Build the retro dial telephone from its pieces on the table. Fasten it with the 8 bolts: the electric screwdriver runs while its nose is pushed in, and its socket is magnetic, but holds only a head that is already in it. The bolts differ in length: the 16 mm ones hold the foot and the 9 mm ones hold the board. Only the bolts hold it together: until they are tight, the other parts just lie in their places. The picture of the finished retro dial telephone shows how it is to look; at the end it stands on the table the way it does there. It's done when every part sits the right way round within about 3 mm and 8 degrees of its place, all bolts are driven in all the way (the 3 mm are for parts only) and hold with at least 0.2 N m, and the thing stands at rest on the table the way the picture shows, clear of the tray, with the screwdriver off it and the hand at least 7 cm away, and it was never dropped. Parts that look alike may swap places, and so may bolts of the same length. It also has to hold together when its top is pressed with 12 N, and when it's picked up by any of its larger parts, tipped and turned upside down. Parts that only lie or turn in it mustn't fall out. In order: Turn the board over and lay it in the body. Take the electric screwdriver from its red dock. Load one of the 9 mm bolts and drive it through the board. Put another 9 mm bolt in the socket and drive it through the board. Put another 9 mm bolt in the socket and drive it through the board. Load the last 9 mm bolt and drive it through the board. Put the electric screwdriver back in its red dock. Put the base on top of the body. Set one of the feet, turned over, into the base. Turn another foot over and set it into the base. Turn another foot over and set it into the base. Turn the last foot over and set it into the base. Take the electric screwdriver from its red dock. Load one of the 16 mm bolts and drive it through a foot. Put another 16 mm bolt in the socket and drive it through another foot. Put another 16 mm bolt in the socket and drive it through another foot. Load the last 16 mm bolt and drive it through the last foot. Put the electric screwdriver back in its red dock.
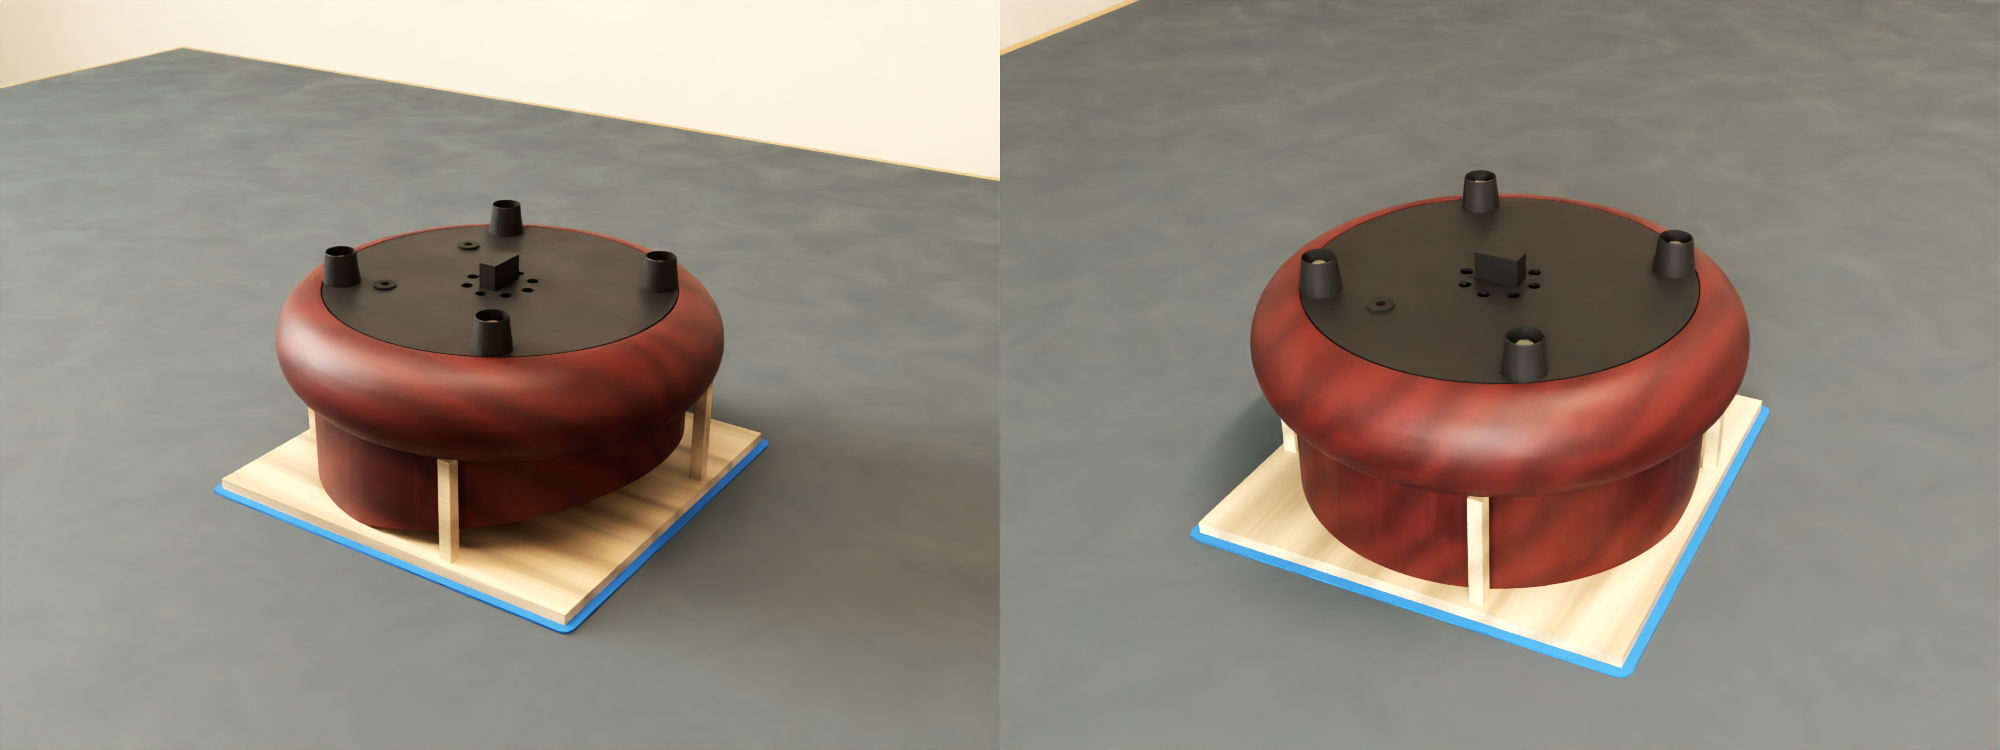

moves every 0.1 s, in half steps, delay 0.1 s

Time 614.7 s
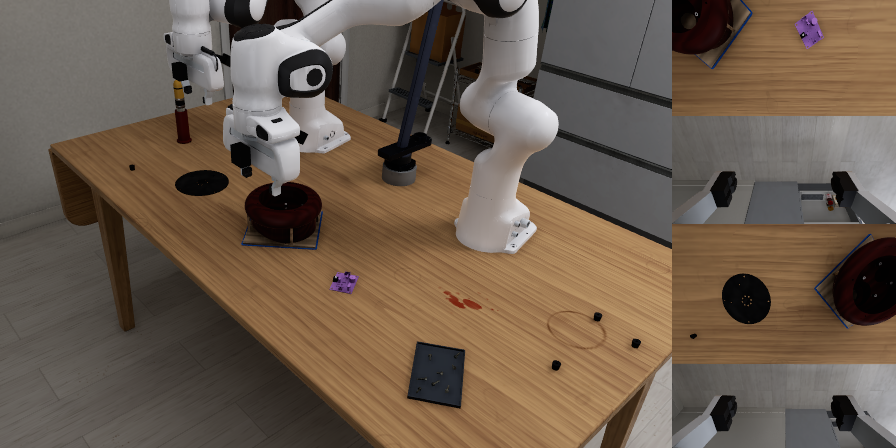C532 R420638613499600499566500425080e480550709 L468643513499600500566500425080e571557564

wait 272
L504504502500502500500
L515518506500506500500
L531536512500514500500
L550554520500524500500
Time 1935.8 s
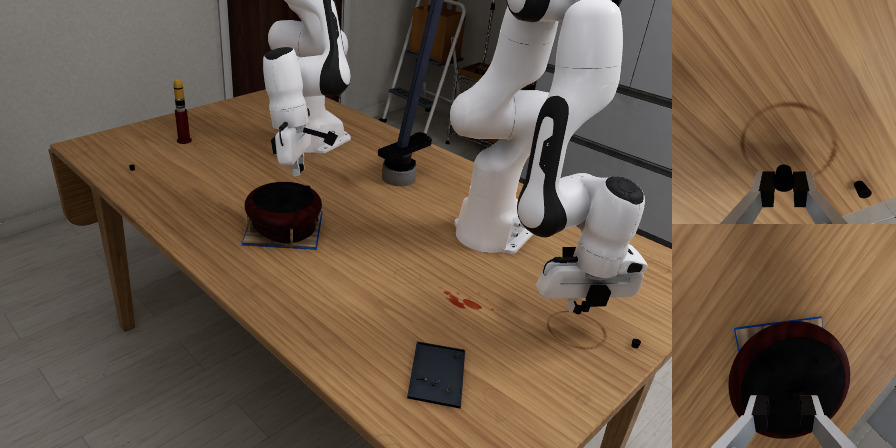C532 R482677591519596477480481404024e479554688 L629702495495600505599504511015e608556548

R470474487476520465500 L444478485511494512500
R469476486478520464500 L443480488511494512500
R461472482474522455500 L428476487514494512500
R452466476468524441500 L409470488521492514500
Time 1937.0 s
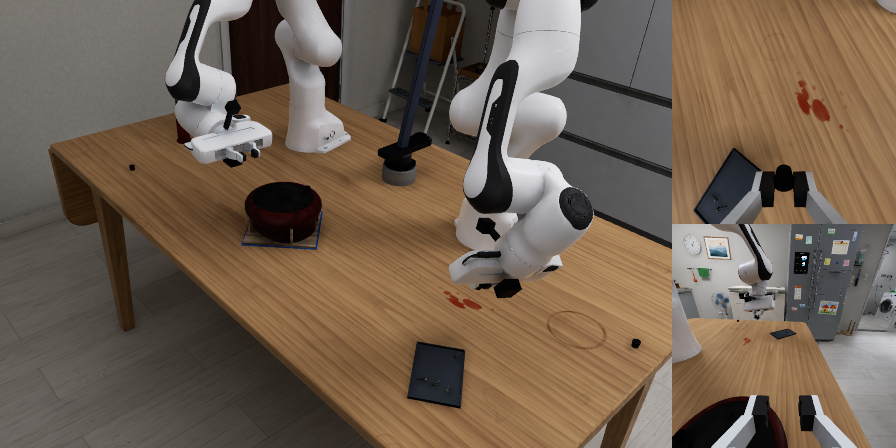C532 R455658573565505425425498434024e453563682 L574686492465585540591521535015e598554553

R513494470 L396474518525492516500
R516500478 L397472519526490515500
R518502481 L398472524525492514500
R517500482 L400474527525492514500
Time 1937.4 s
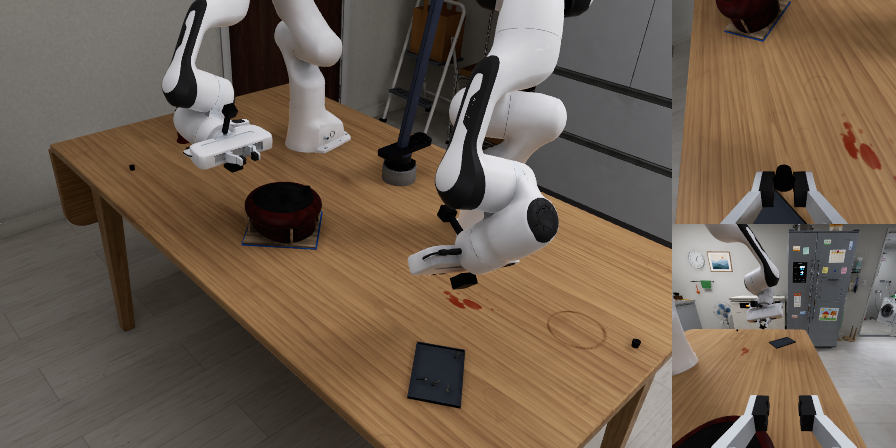C532 R457657567566502425425500434024e450566678 L554681496456574551587522544015e594555551

R512498489 L398474531525492514500
R504500495 L398476534528492514500
R502500499 L399476535528492514500
L400478537527494512500
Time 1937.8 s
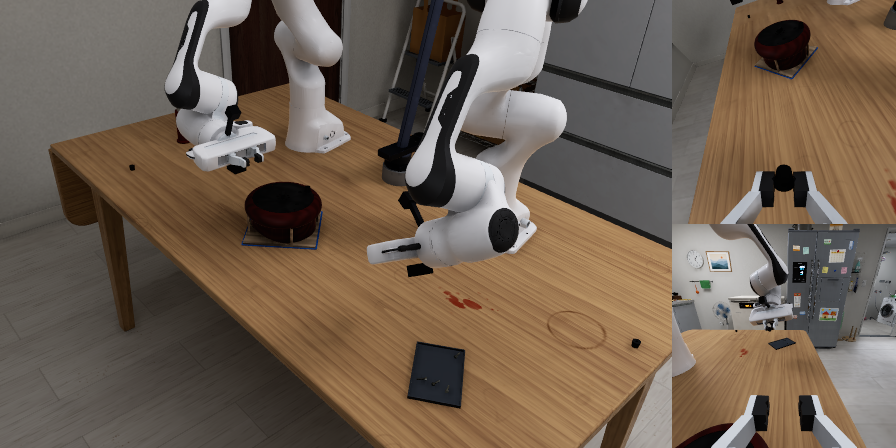C532 R459657565566502425425500434024e451566677 L530674504446557562582520553015e590557548

L403476540527494512500
L405476543527494512500
L408478547527494512500
L407480549528494511500
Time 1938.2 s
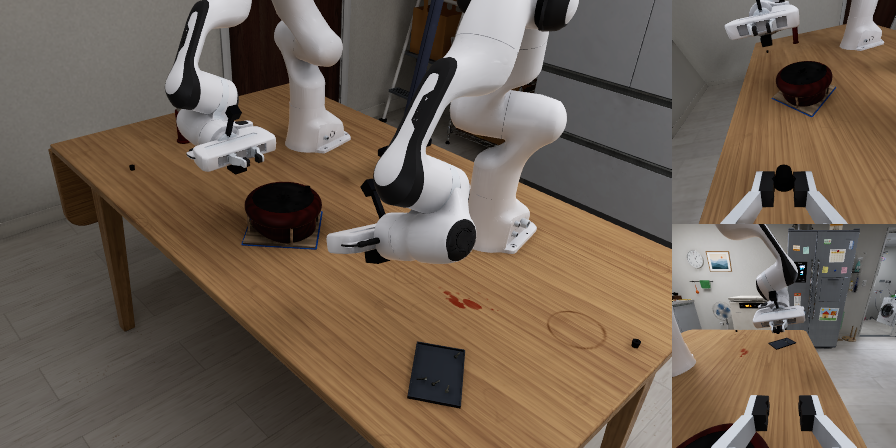C532 R459657565566502425425500434024e451566677 L510669513440540569579515560015e585559545

L409480555528494511500
L412480559528496511500
L414480562527496512500e478516484
L418480564527496510500
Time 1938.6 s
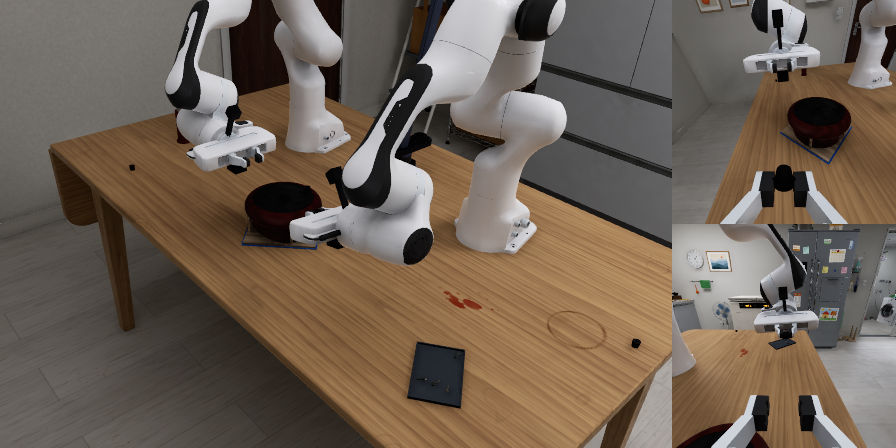C532 R459657565566502425425500434024e451566677 L491665525436521574577508564015e579562543

L423478570524496509500
L426480575522498509500
L431484579518498507500
L437486582512498503500
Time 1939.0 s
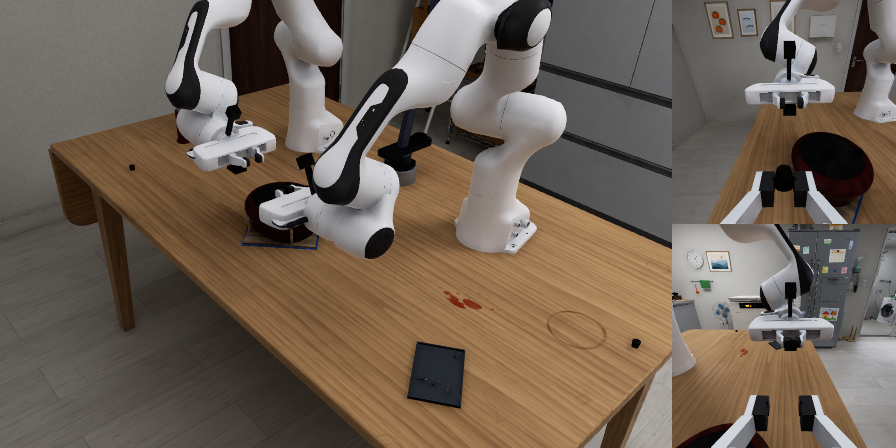C532 R459657565566502425425500434024e451566677 L475660540435504575576502565015e574565541

L447488582
L456490575
L469494556
L479496538
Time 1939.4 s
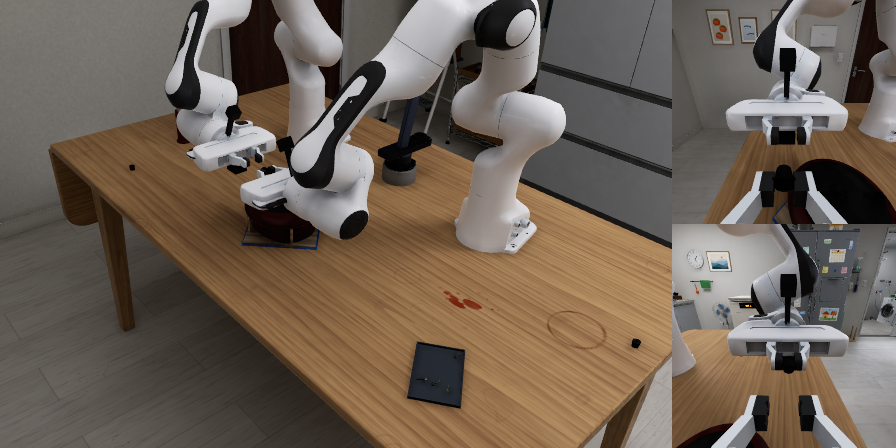C532 R459657565566502425425500434024e451566677 L465657557434501575575500566015e569564545

L484500525
L483500520
L488500514
hold
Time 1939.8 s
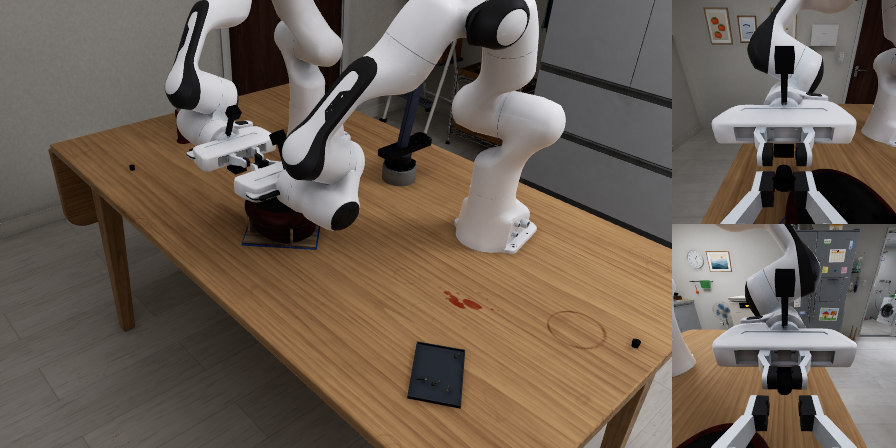C532 R459657565566502425425500434024e451566677 L461657562434501575575500566015e568564547

hold
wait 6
L500500500501500502500
hold
hold
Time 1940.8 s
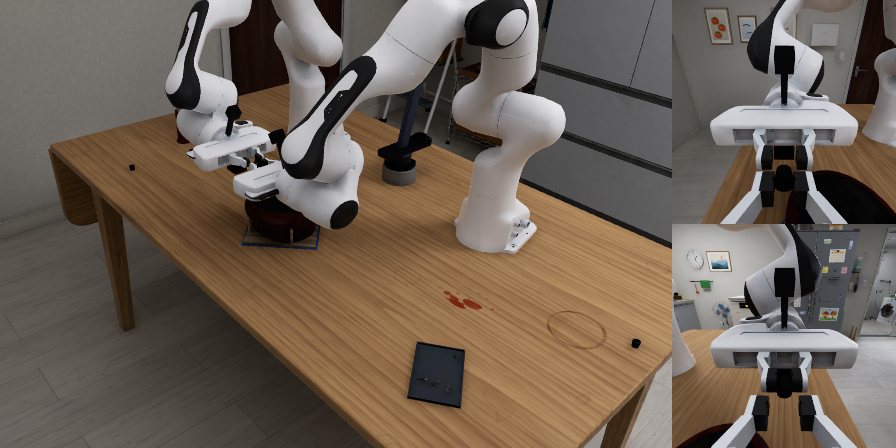C532 R459657565566502425425500434024e451566677 L461657562434501575575500566015e567564547

hold
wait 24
R502500496
R504500492
R507498492
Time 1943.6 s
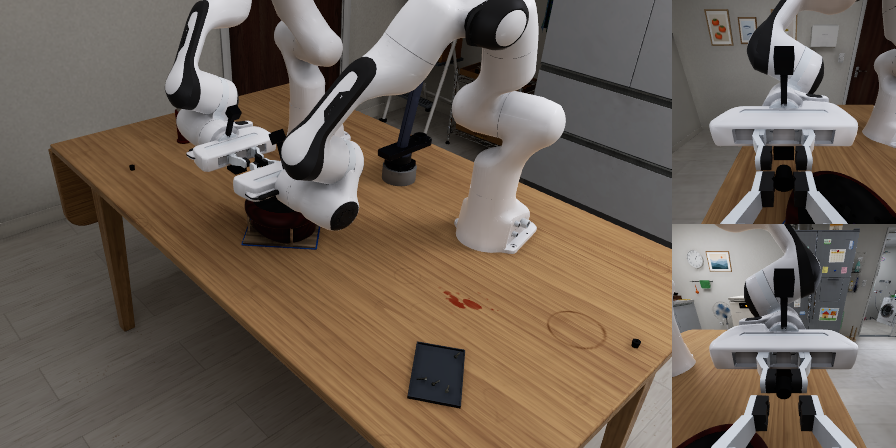C532 R459657564566502425425500434024e451566677 L461657562434500575575500566015e567564547

R507500492
R507500492
R505500494
hold
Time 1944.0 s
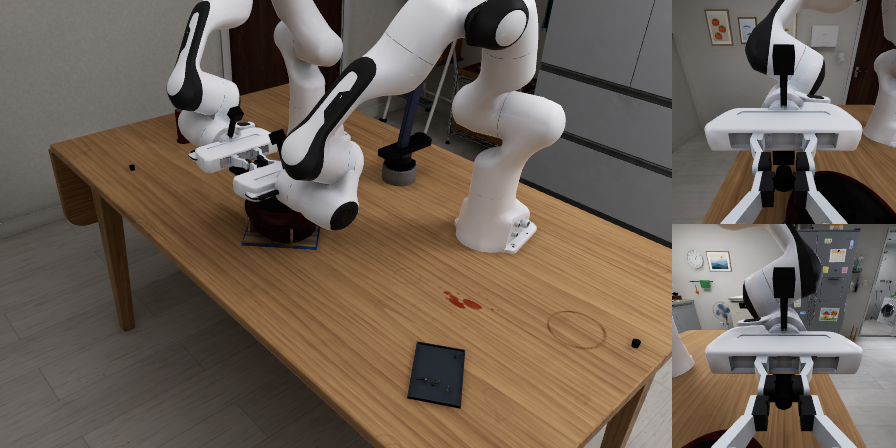C532 R461657563566502425425500434024e451567676 L461657562434500575575500566015e567564547

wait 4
R500500500500500500495
hold
hold
R500500500500500500495
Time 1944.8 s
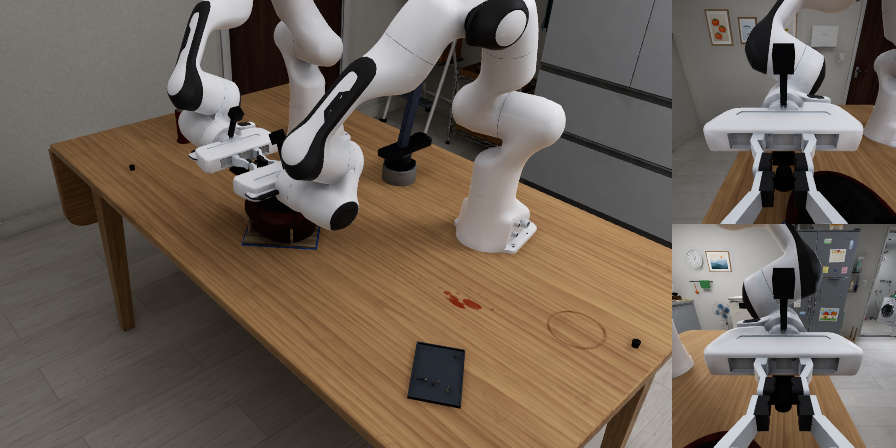C532 R461657562566502425425500434019e451567676 L461657562434500575575500566015e567564547

R500500500500500500495
R500500500500500500495
R500500500500500500495
hold
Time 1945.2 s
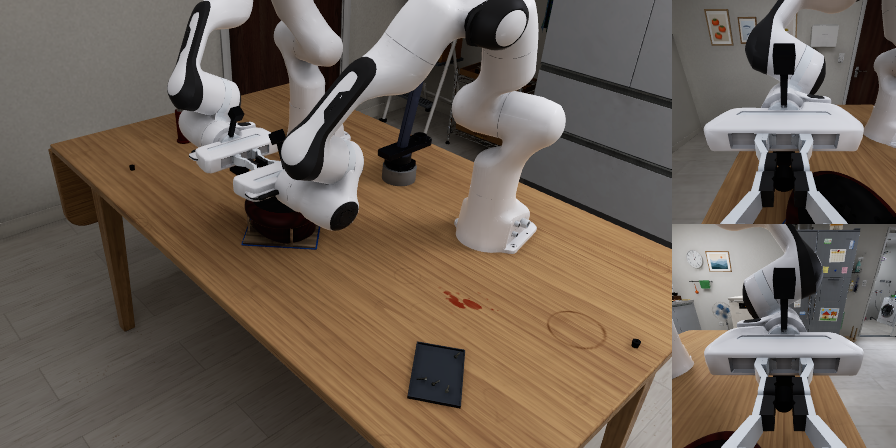C532 R461657562566502425425500434014e451567676 L461657562434500575575500566015e567564547

R500500500500500500496
R500500500500500500505
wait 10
L500500500500500500514
L500500500500500500512
hold
hold
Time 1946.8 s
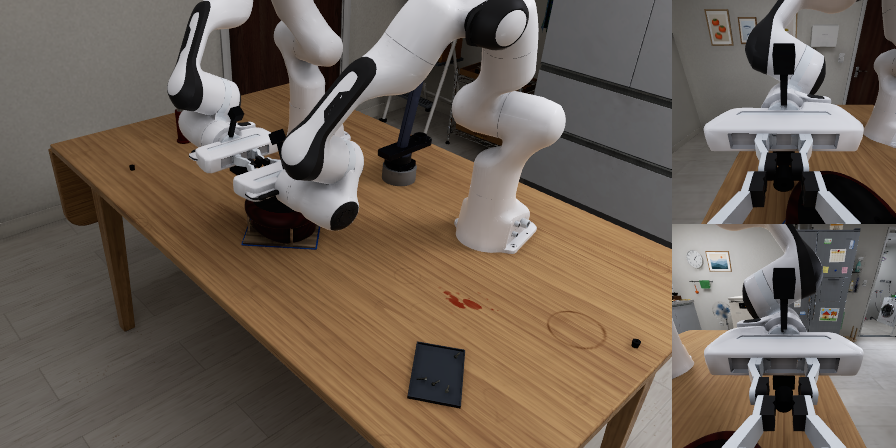C532 R461657562566502425425500434013e451567676 L461657562434500575575500566027e567564547

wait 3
L504500495
L510500490
L514500485
L515500484
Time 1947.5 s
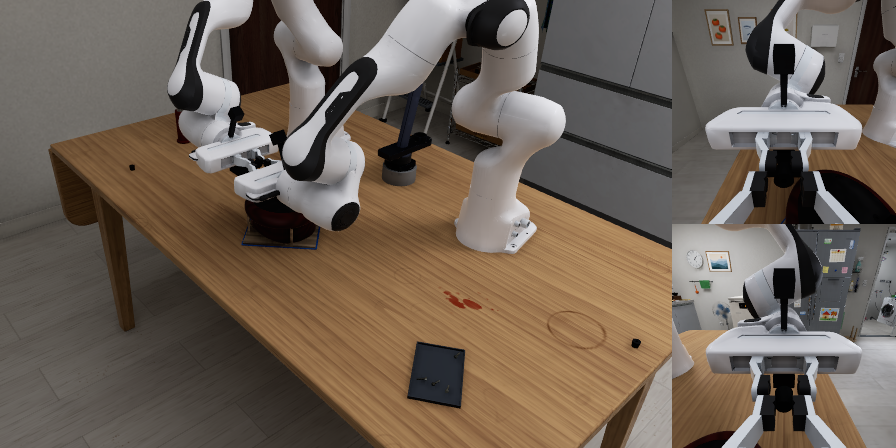C532 R461657562566502425425500434013e451567676 L462657561434500575575500566027e568564547

L510502487
hold
L500500500
hold
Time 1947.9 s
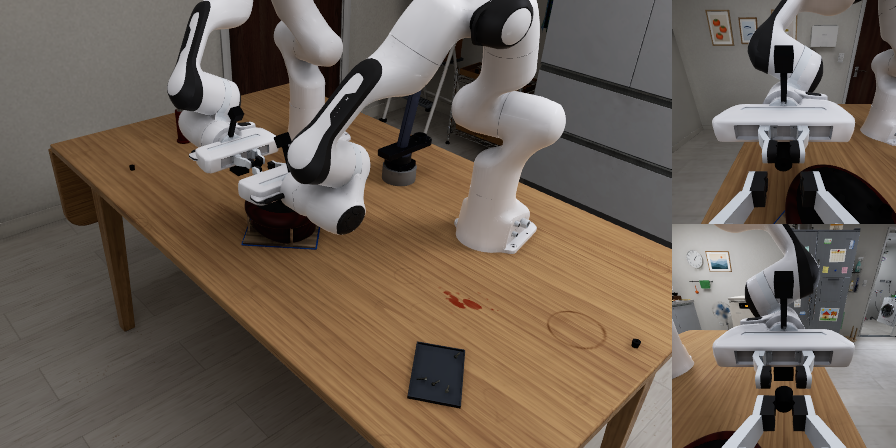C532 R461657562566502425425500434013e451567676 L464657559434500575575500566027e569564547

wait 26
R498500501 L502500499
R493502510498500504500 L508502481497500500500
R484502522498500511500 L517506460494500499500
R481506532498498531500 L531510434490500497500
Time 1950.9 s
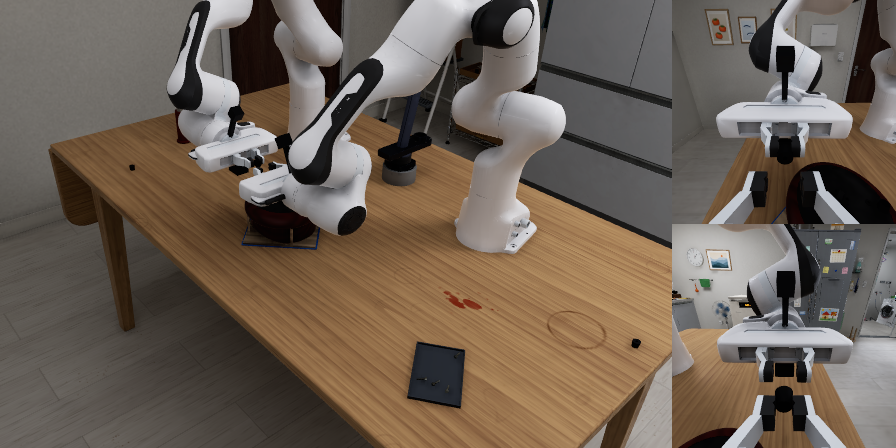C532 R460657564566502425425497434013e451567677 L465657556434501575575501566027e569564546

R486510538497496552500 L546514421485502494500
R493514540494490569500 L557514412481500492500
R497516542495486576500 L563514418478502491500
R500516543496478578500 L568516424476502491500
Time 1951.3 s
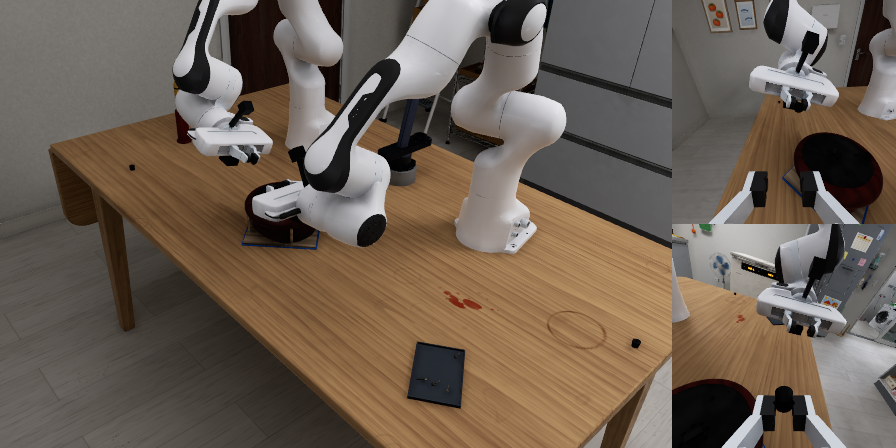C532 R457659572564526427435467431013e457561682 L475660540434512574575505566027e573563545

R502518543497474580500 L573516428476502491504
R504520542499468578500 L577516433476502491500
R511518542501464574500 L581518435476504491500
R513520540504460572500 L582516436474504489497
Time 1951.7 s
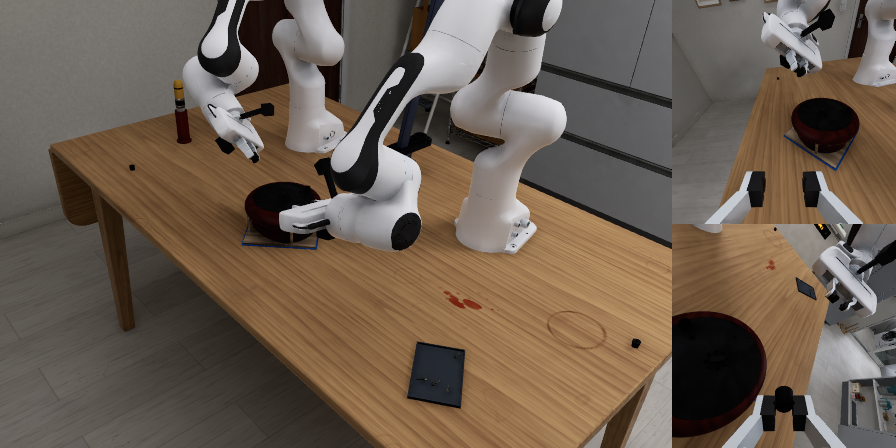C532 R457663581554557439478439424013e467556688 L490664525436529571577512563031e579560546

R513522540506454571500 L586516438474504489500
R513524538508450567500 L587516443476504491500
R515526536510446563500 L589518446477506490500
R516528535513444558500 L590516447474506489500
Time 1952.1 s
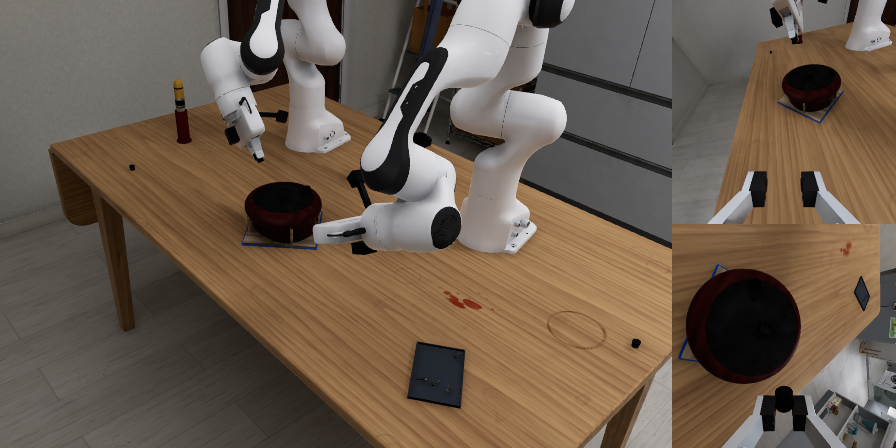C532 R459667589537582458534445424013e475553692 L508667512441545567579517559028e584558548

R517530532516440555500 L592516449474506489500
R516530531520438550500 L591518452476506488500
R514532529522436546500 L592520453476506488500
R510538530524440539500 L595518454476506488500
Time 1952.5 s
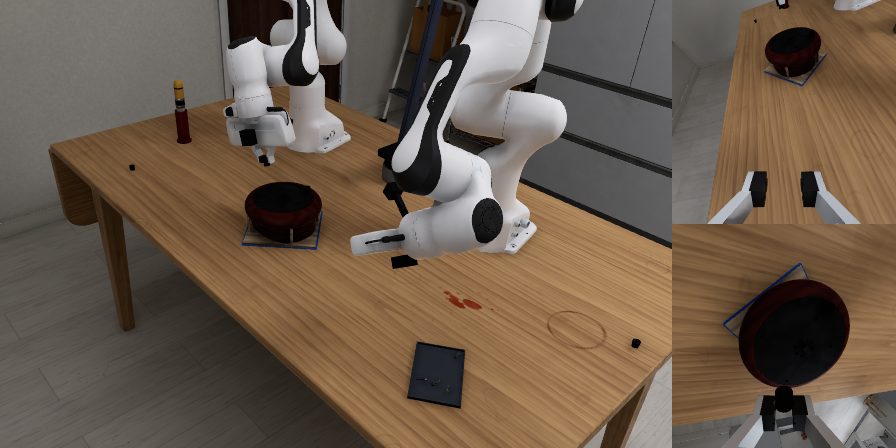C532 R463673596516597482580477445013e477553693 L527671501447561559583521552028e589556550

R509542526524448532500 L598518454476508488500
R506542521516466518500 L598520457478508487500
R505538516 L597522460478508487500
R503534510 L598520464479508488500
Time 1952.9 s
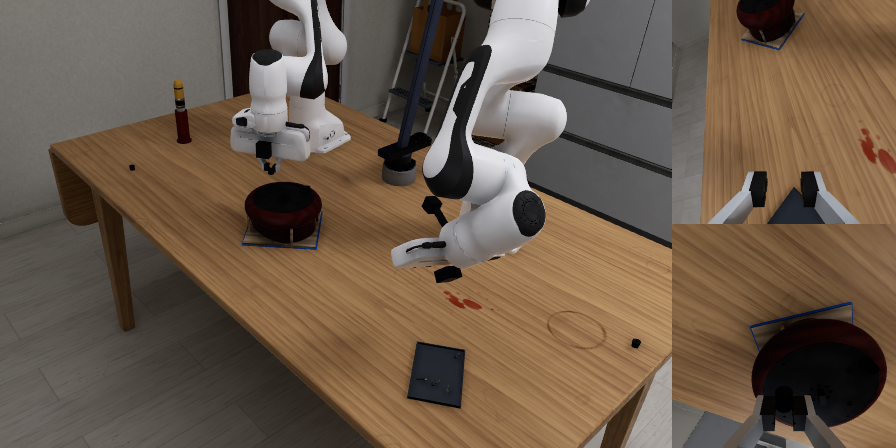C532 R465682601500600498596499472013e475554689 L548674491455574551587523544028e592555551

R502528503500500500500 L599520466479508488500
R500518500 L600520467478508487500
L600520467476508485500
L602520469476508485500
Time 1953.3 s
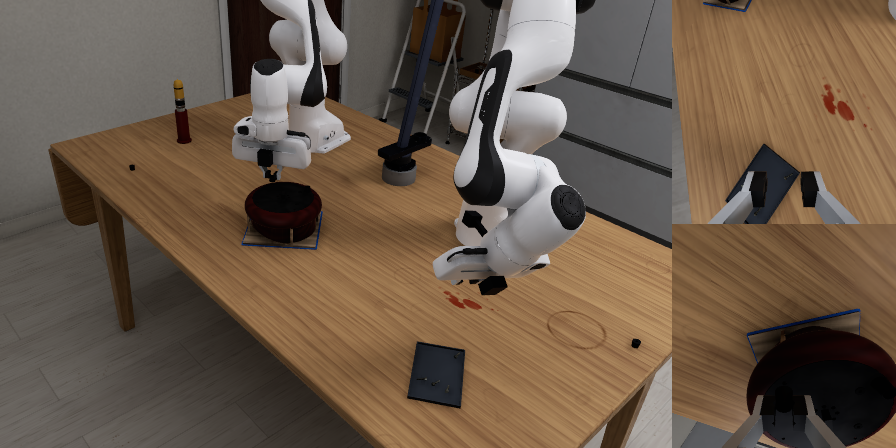C532 R465687602500600499596499472013e473556685 L569678484464584541591522535028e596555552

L601520472478508487500
L602520476478508487500
L602522479479510486500
L603522481479510486500
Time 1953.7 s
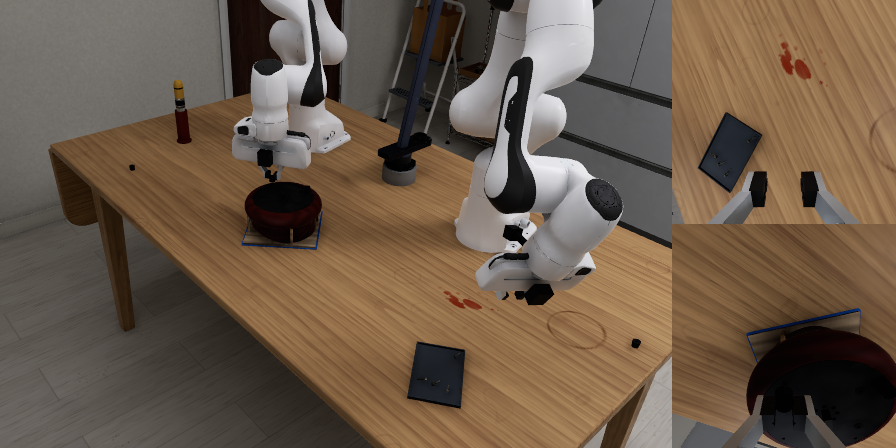C532 R465687602500600498596499472013e473556685 L590683478474592528595518527028e599554552

L601522482478510484500
L604522485478508484500
L600526487481508484500
L603526491481508484500
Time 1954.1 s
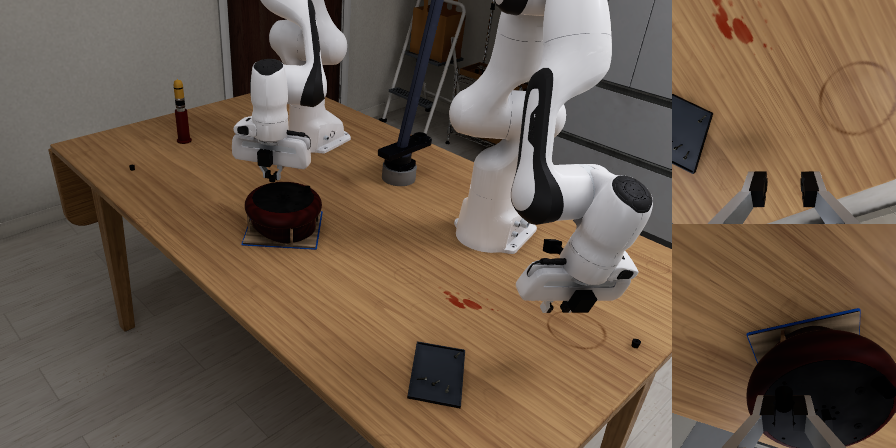C532 R465687602500600498596499472013e473556685 L612687474485598516598512518028e603555550

L604528495480510483500
L606528501481508484500
L602528506485508486500e529512478
L600528513490504490500
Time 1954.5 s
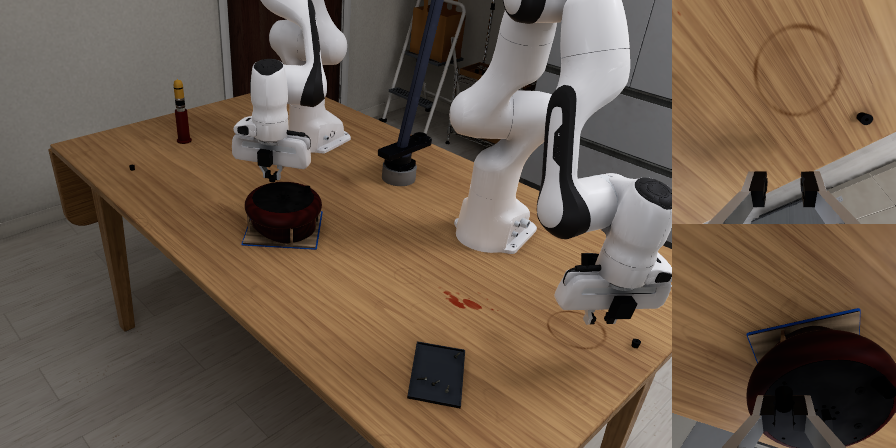C532 R465687602500600498596499472013e473556685 L633692474496600504599504510028e606557546

L596532521494502495500
L589532526
L579528529498500497500
L553528520
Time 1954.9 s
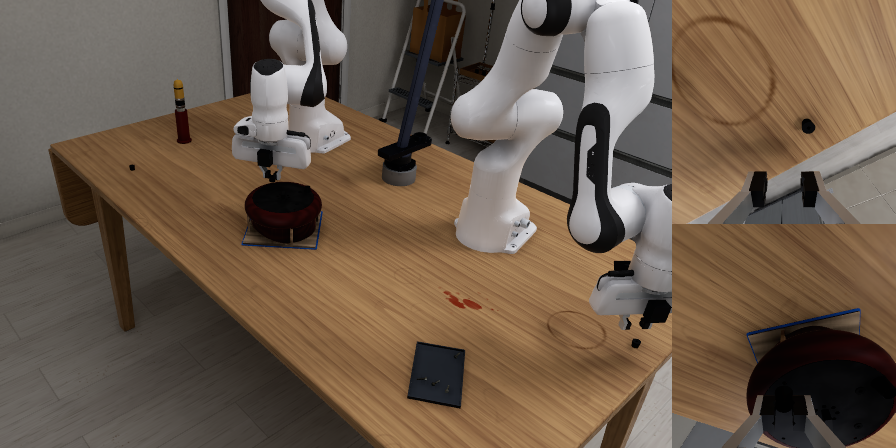C532 R465687602500600498596499472013e473556685 L653699478499600500600501508028e613560541

L527528512
L511520504
hold
L500502500
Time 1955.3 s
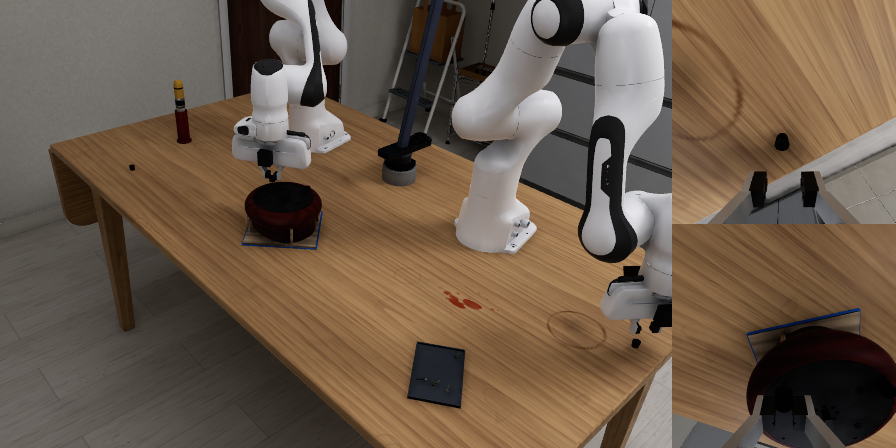C532 R465687602500600498596499472013e473556685 L659703480500600499600500508028e617563538

hold
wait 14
R499504498
R499508498
R500508500
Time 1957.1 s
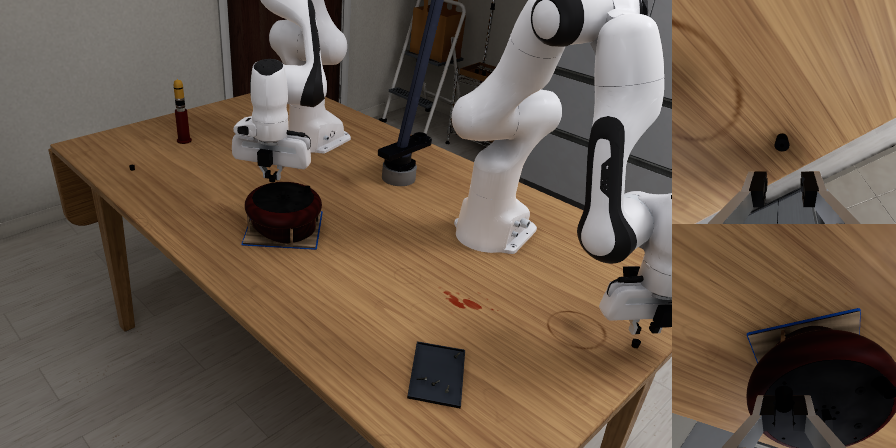C532 R465687602500600498596499472013e473556685 L659703480500600499600500508028e617563537

R502508499
R502508499
R500508500
R499504498
